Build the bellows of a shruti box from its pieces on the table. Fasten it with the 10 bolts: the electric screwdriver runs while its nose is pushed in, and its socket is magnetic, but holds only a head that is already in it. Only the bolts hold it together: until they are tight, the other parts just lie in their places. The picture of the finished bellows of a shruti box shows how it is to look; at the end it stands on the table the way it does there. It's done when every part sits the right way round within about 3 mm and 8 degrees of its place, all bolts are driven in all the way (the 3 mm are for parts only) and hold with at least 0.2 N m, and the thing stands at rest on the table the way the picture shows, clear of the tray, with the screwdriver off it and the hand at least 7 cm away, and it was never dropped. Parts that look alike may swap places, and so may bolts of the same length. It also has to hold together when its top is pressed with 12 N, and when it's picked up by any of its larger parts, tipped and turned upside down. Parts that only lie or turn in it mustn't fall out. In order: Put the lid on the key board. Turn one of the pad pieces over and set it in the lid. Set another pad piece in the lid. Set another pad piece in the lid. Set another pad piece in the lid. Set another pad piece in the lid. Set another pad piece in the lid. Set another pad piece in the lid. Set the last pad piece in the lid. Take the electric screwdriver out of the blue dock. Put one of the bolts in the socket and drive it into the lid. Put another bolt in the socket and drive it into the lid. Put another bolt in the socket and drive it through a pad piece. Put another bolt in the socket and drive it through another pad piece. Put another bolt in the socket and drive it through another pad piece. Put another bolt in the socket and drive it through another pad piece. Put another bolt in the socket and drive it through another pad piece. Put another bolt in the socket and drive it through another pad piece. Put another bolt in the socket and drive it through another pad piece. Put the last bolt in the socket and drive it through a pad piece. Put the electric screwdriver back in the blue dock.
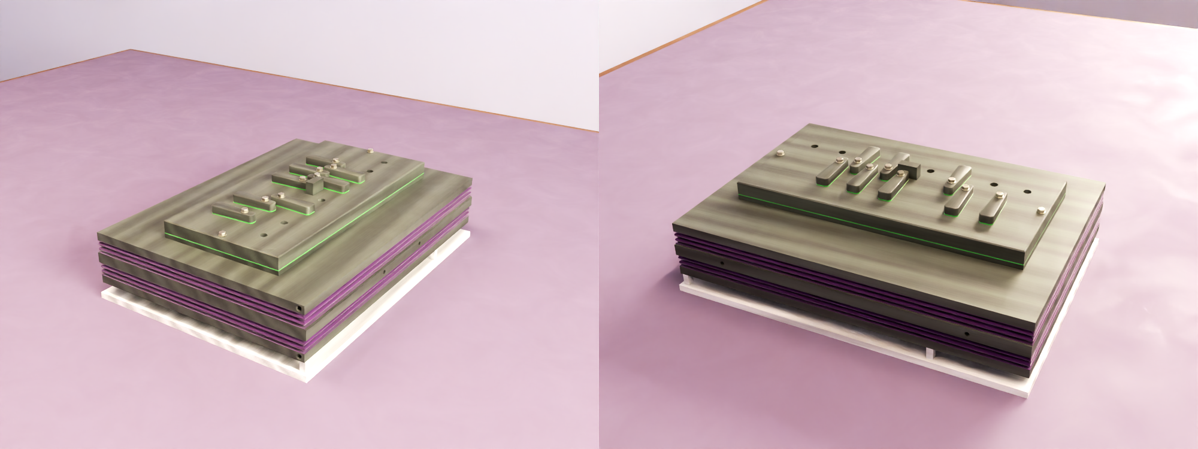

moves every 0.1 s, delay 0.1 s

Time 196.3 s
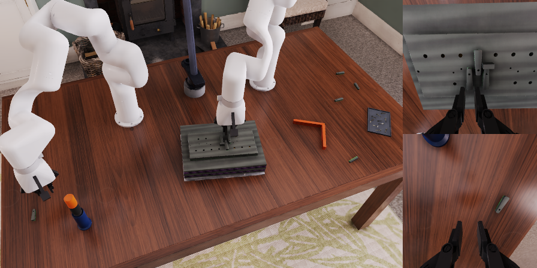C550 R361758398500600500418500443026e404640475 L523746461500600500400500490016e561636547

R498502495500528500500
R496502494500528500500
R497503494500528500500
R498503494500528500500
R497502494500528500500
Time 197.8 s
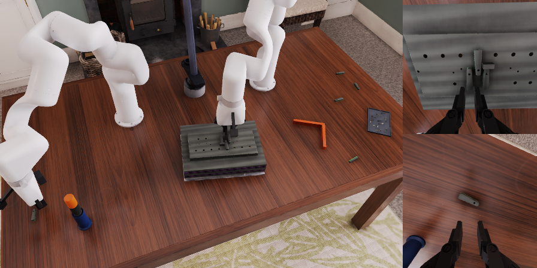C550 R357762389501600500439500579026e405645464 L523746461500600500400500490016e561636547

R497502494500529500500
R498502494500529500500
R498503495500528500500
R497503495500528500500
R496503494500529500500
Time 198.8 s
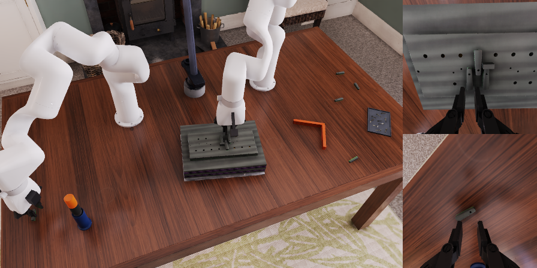C550 R354765383500600499537500593026e409650455 L523746461500600500400500490016e561636547

R499502494500528500500
R496503495500528500500
R497503495500528500500
R497503495500528500500
R497502495500528500500
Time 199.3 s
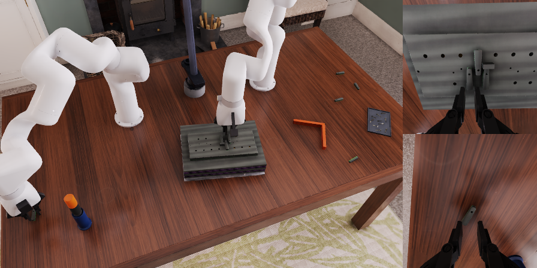C550 R352767380500600499578500562026e411654451 L523746461500600500400500490016e561636547

R497502495500526500500
R498501495500522500500
R499501496500514500500
R499501498500508500500
hold
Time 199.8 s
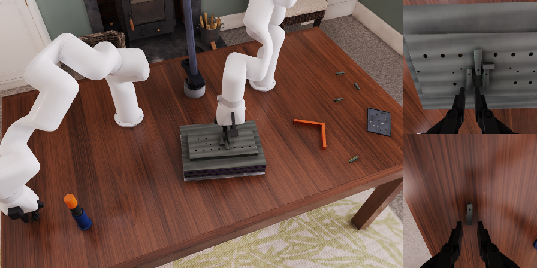C550 R351767378500600499596500526026e413657448 L523746461500600500400500490016e561636547

R500500500500501500500
hold
hold
hold
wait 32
R499501500501500501500
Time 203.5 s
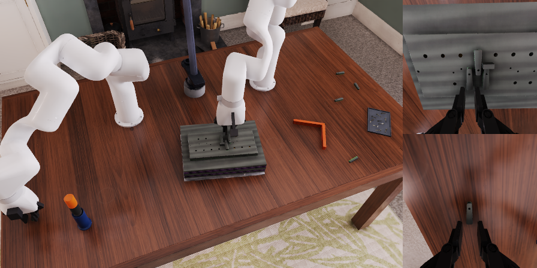C550 R351767377500600499598500522026e413657448 L523746461500600500400500490016e561636547

R499502500
R500504500
R499505501
R500506501
R500506500
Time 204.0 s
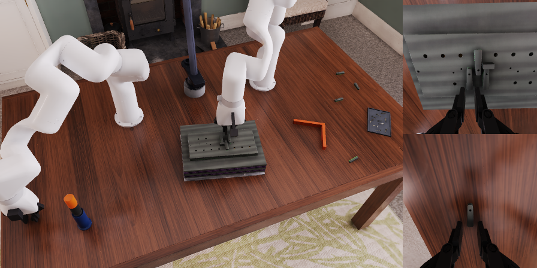C550 R351769377499600500598501522026e413658447 L523746461500600500400500490016e561636547

R500506499
R500505500
R500504500
R500504500
R500505501
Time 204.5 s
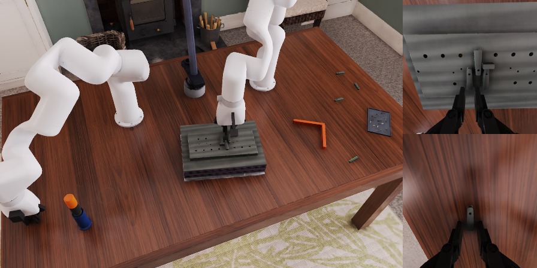C550 R351771377499600500598501522026e413659446 L523746461500600500400500490016e561636547

R500500500
hold
hold
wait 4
R500500500500500500474
hold
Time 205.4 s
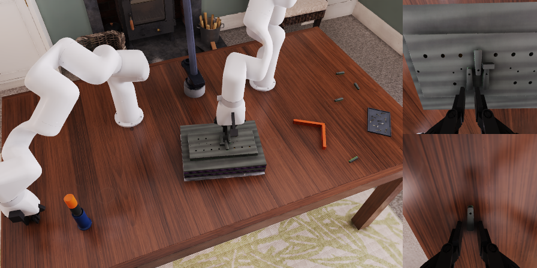C550 R351771377499600500598501522026e413659446 L523746461500600500400500490016e561636547

hold
hold
hold
hold
hold
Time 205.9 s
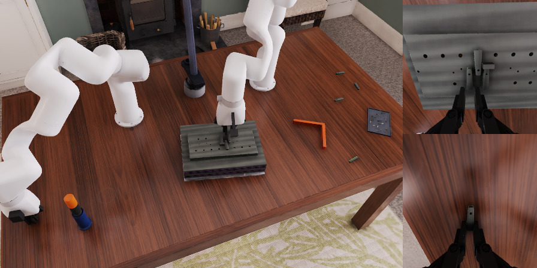C550 R351771377500600500598500522011e413659446 L523746461500600500400500490016e561636547

hold
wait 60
R500499500 L501498500
R501496500 L502496500500499500500
R503491504500498500500 L507492499500496500500
R505486509500495500500 L515487498500493500510
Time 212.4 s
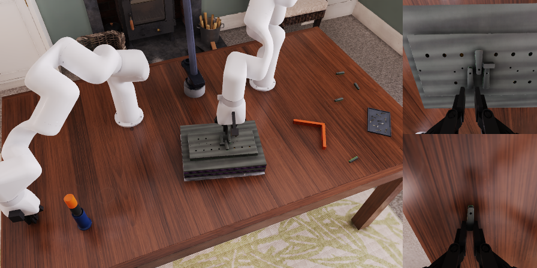C550 R351771377500600500598500522011e413659446 L523746461500600500401500490016e561635547

R511481519500489500500 L529484496500487500500
R518479528500483500500 L540485496500482500500
R526480536500477500500 L549489495500478500500
R530484539501475500500 L553492492500477500500
R535486538501474500500 L557496491501475500500
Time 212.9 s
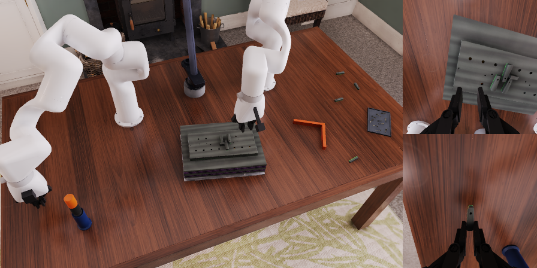C550 R359761391499600499588501548011e416647459 L542738459500600499408500461026e568634552

R538487537501474500500 L557496491501475500500
R539488536501474500500 L556499492500476500500
R541488536501474499500 L555502492500476500500
R542489535501474499500 L555503492500476500500
R543490534501473500500 L555503492500476500500
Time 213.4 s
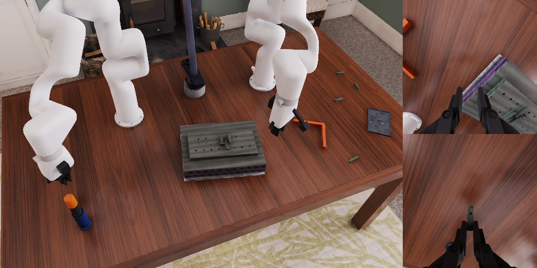C550 R379754410500600499556501583011e412635488 L571738455499600500433500425026e572634553

R545491531501473500500 L556505492500476499500
R544491529501474500500 L556510493500476499500
R546490525501475499500 L555512493500476500500
R549489519501474499500 L557512493500475500500
R551489512501474499500 L555513492500475500500e493509469
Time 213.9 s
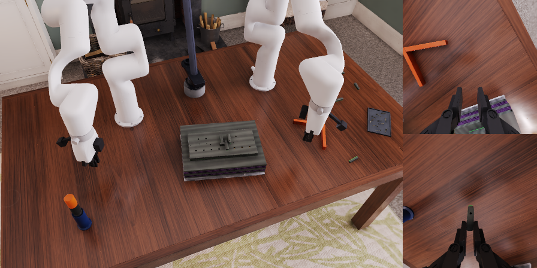C550 R400750424499600500517500599011e402636515 L597741452500600500467500406026e571636544

R552492507501474500500 L553516493499476500500
R554493505501474500500 L552519493499476499500
R554493506501474499500 L551521493500476499500
R555494508500473499500 L548523493500476500500
R552496511500474499500e492500490 L547523495500476500500
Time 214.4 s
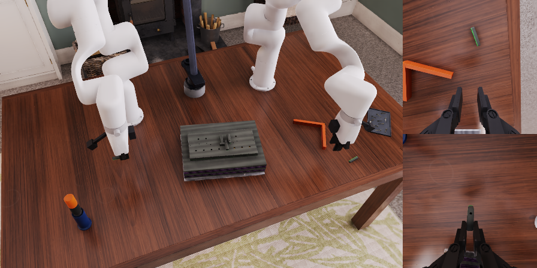C550 R430745430499600500465500594011e397638519 L627751448500600501515501401026e570643526

R552496515501474499500 L543524495499478499500
R553495518501474499500 L536527495499481499500
R552494522500474499500 L526526496499487500500
R547494526500474499500 L514520497499493500500
R544493530501474499500 L504514498500497500500
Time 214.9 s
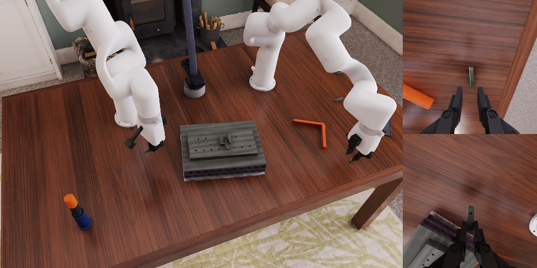C550 R456743439499600500426500567011e395637514 L646764446500600500546500411026e576654510

R543495533501474499500e496500488 L500509499500499499500
R544497534501474499500
R544499532501474499500 L499501500
R546500524501474499500
R550502515500473499500
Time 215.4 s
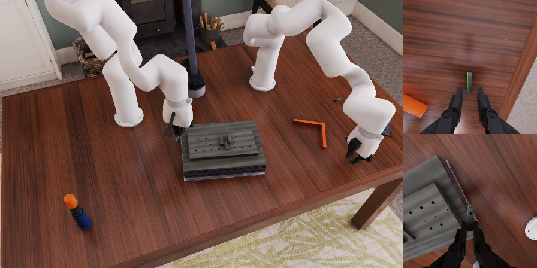C550 R476741455500600500405500531011e395637508 L646767445500600500548500412026e577657508

R548505505500476499500
R542507498501480499500
R532509496501485499500
R520511496500491499500
R508510498499496499500
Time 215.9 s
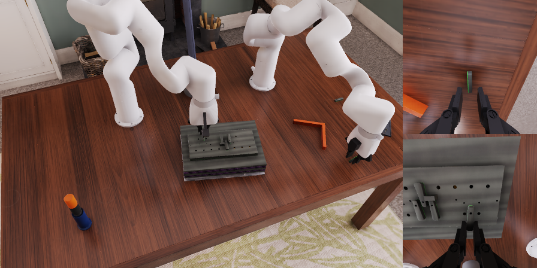C550 R499744458500600501401500489011e415633500 L646767445500600500548500412026e577657508

R504506498
R501502499500500500500
hold
R500500499
hold
R500500500
hold
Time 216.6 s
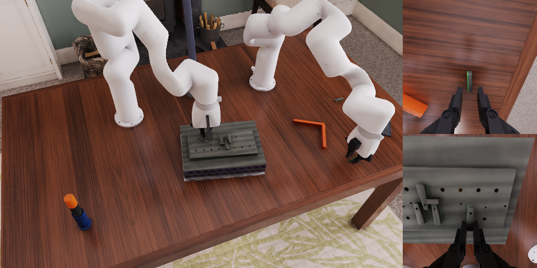C550 R501747458500600501401500487011e418633498 L646767445500600500548500412026e577657508

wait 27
R501500500500499500500
R501501500499498500500
R502502500499498501500
R501504500
R501505500
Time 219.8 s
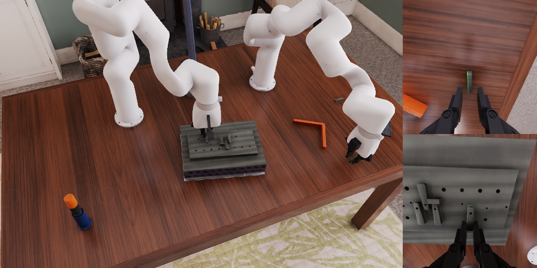C550 R501747458499600500401499485011e419634498 L646767445500600500548500412026e577657508

R500506500
R499506500
R499505500
R500503500
R500503500
